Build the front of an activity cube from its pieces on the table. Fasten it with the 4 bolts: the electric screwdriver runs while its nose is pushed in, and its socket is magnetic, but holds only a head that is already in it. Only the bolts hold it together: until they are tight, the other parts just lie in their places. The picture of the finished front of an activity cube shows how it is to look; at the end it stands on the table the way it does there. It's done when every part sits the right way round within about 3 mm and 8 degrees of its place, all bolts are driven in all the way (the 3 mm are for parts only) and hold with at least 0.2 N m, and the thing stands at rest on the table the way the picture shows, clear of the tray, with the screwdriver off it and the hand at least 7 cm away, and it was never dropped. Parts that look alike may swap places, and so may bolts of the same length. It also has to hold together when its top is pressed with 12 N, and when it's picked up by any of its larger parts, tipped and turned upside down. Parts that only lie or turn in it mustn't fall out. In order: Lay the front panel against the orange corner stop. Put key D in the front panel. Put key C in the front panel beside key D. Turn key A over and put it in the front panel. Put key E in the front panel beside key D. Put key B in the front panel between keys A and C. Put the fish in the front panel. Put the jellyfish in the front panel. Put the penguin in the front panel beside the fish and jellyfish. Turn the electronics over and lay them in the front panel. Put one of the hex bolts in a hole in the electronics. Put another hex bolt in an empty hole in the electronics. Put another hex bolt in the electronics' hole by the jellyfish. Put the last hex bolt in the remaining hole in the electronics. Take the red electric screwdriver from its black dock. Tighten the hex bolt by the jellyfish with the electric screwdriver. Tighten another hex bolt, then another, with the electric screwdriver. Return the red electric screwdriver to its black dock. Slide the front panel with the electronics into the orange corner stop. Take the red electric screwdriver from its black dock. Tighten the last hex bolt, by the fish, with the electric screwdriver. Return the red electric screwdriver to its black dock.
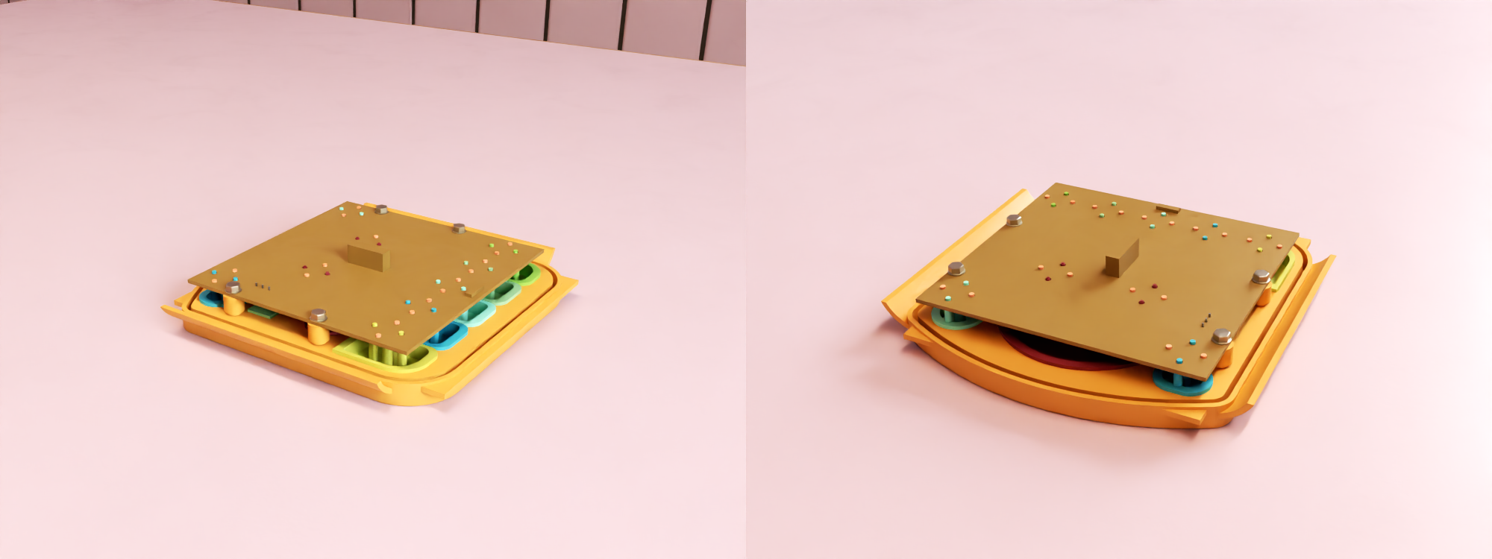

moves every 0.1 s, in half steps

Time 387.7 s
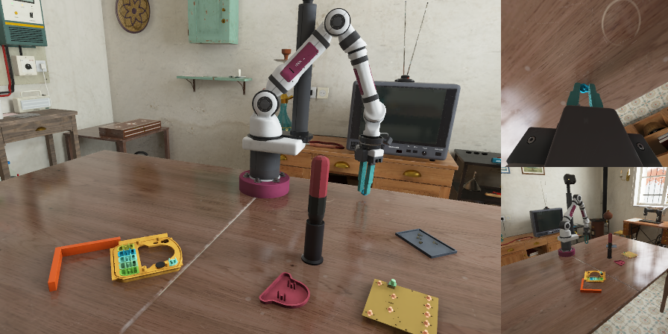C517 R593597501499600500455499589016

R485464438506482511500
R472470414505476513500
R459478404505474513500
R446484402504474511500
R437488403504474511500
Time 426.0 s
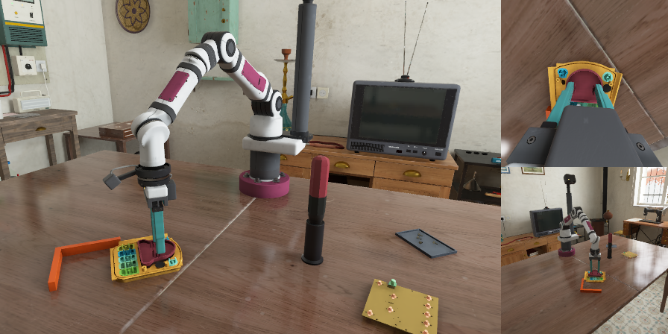C517 R453596411501600500539500408042

R498508499
R498508499
R498508499
R498506499
R499506502
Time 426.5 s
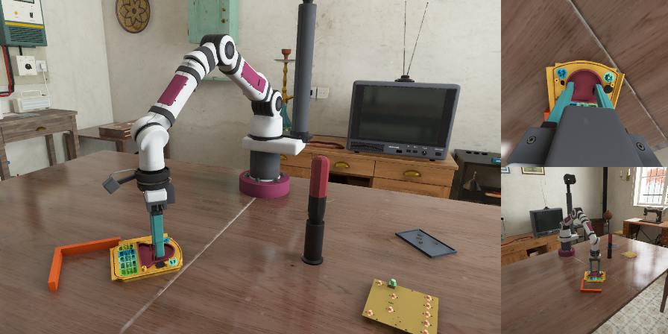C517 R452598411501600500539500408042

R501506503
hold
R500502500500500500514
R500500500500500500508
hold
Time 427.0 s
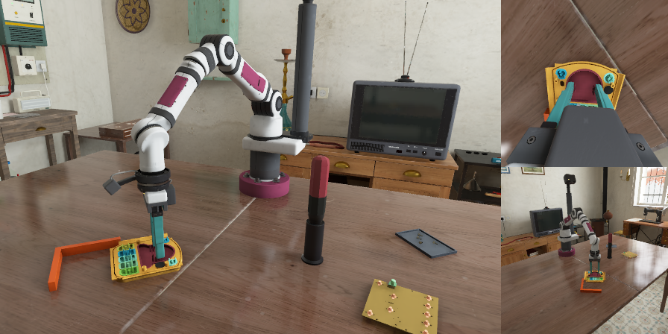C517 R452599411500600500539500408049

hold
hold
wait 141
R500496500
R500482500
R504462502500498500468
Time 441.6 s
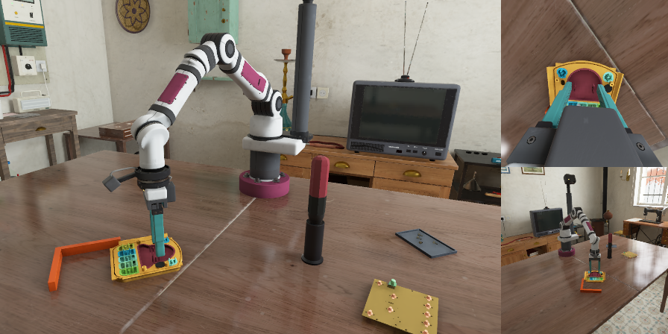C517 R452596411500600500540500408050

R511440510501496503500
R525426518502494505500
R548428529503492508500
R571436537503492508500
R587450540503490508500
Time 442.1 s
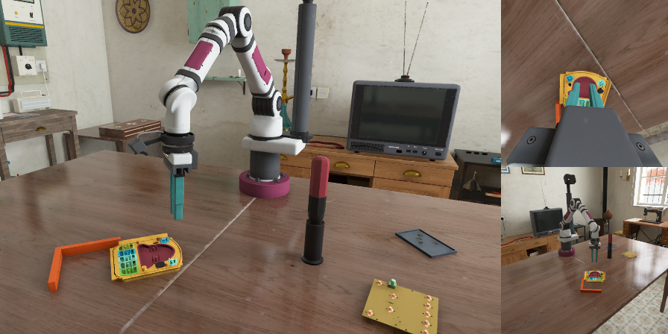C517 R464579417494600500545503411018

R594462539503488508500
R598468536500488509500
R599470533500486509500
R605470531500486509500
R610470529498486508500
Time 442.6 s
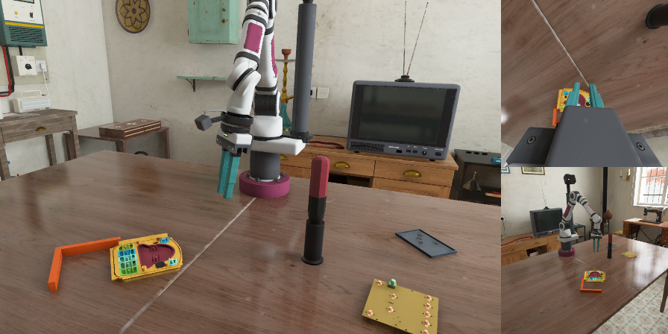C517 R490570426484599498555507417018

R609470526496484509500
R605472525496484509500
R604474522496484509500
R604472518494484508500
R602470514492484507500
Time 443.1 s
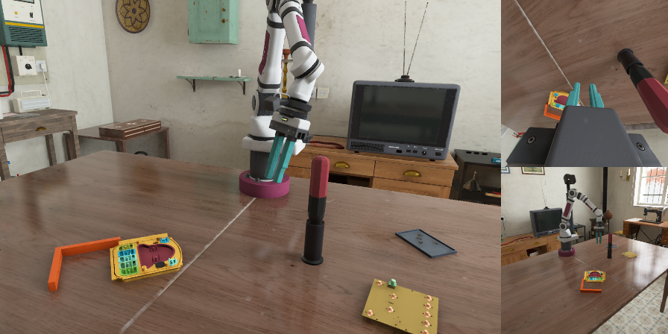C517 R517562430474596489566509425018

R601470511490484508500
R600472509488484508500
R602474508486484507500
R604476504486486507500
R607476501486486507500
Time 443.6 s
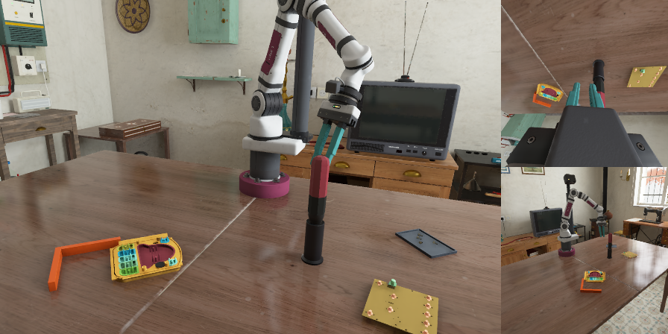C517 R543555431467591473574507434018

R608476495484484506500
R610478491481484507500
R611488490481486507500
R609502484481486507500
R600518469480486506500
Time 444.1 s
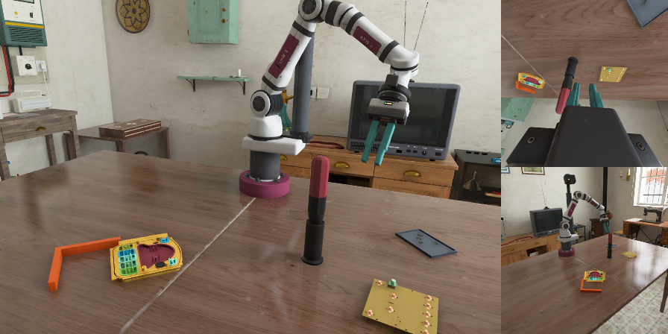C517 R571552428464582455582504443018

R586536456480488506500
R565556444482488505500
R541572435486490502500
R515580430488492501500
R497580426491494500500
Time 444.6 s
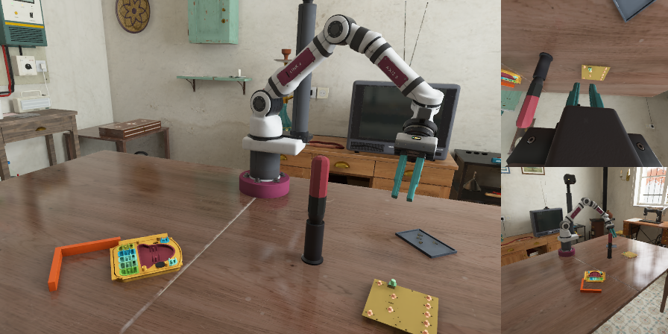C517 R581568412464574443586502448018

R485580427494496499500
R480578429494496499500
R477572432
R476562438496496500500
R482548452
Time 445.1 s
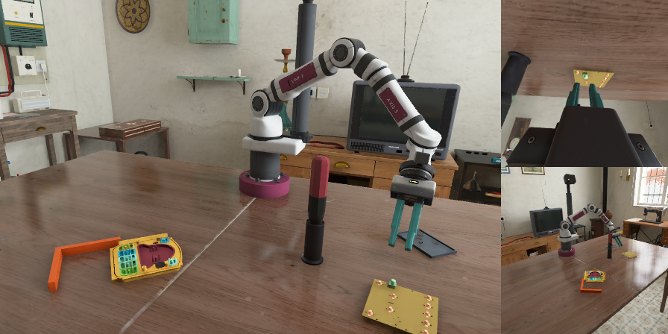C517 R575586395464571440587501450018

R488534468
R494516484498498499500
R498506495
hold
hold
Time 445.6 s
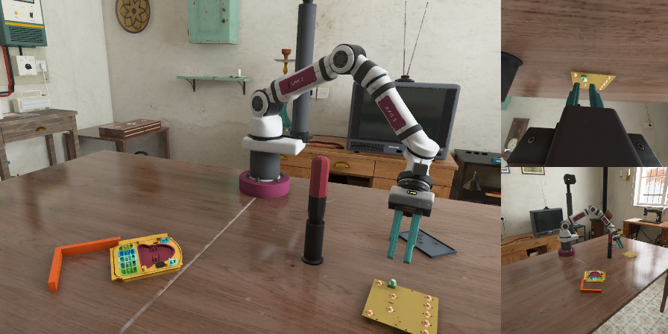C517 R574590392465571439587500451018

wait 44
R499502497
R495506491
R492514483
R486520474
R483524470
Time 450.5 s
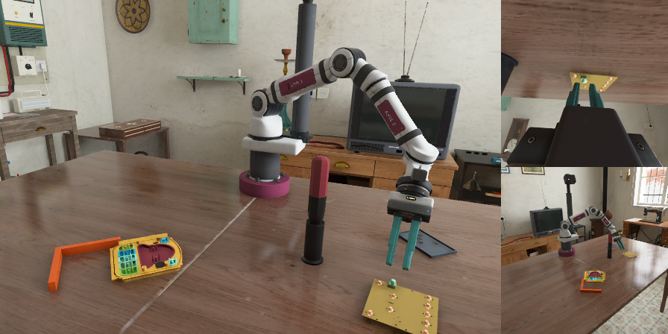C517 R572592389465571439587500451018

R486524474
R491522482
R492516488
R493510490
R498506495500498500500
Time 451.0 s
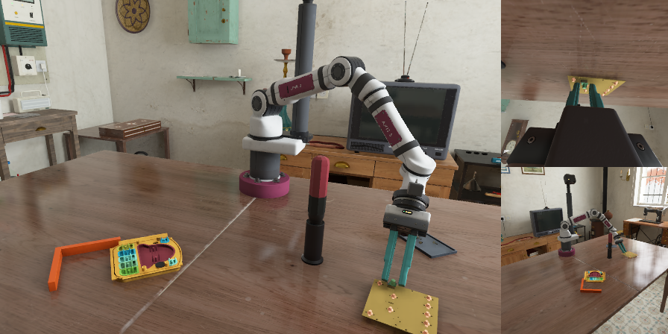C517 R569597384465571439587500451018

hold
hold
R500498500
R500498500500500500482
hold
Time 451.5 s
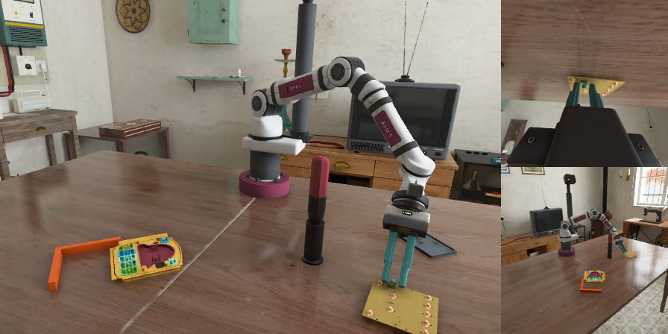C517 R569597384466571439587500452018

hold
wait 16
R500500500500500500515
R500500500500500500505
hold
hold
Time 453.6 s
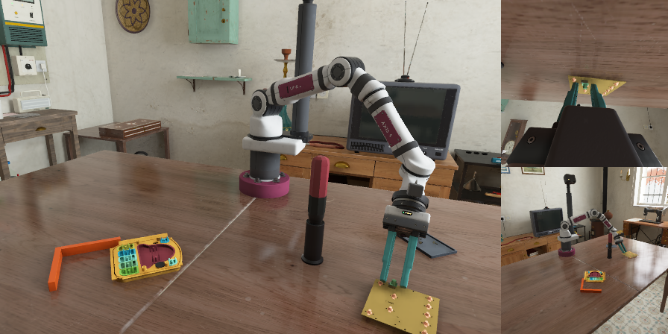C517 R570597384466571439587501451019

hold
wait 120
R503500499
hold
hold
R500500500500500500482
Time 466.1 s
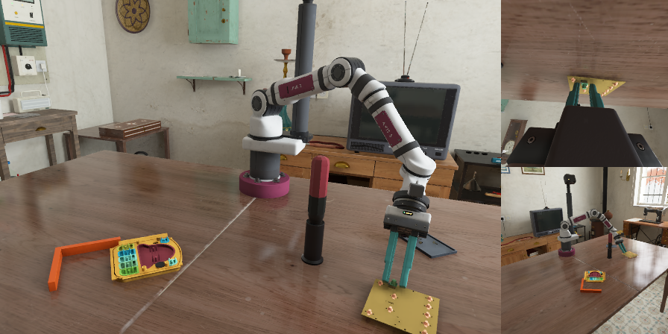C517 R570597384465571439587501451019

hold
hold
hold
hold
hold
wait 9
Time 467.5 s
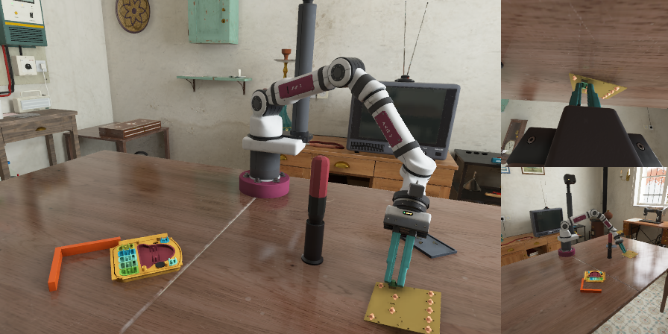C517 R570597384465571439587501451010

hold
hold
hold
hold
hold
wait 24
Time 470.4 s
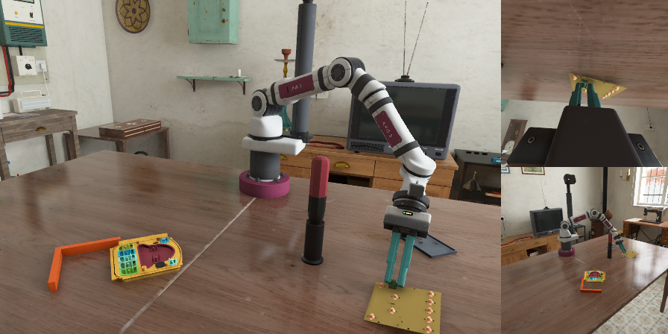C517 R570597384465571439587501451011

hold
hold
hold
hold
hold
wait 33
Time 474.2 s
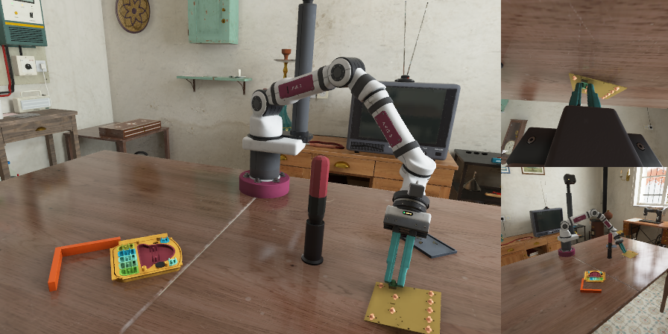C517 R570597384465571439587501451011

hold
hold
hold
hold
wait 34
R500496500
